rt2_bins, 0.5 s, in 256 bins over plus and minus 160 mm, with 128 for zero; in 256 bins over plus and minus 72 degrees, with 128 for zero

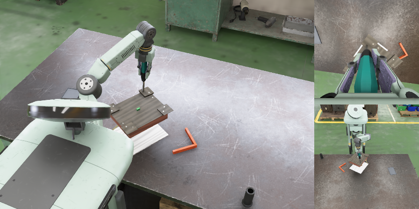R 799 60 330, -1 8 -100, 8 -99 -8, 27. Base. Camera -470 -560 1448, 67 29 -69, 39 -92 -1

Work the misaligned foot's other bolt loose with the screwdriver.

0 128 127 131 128 128 128 254 128 128 128
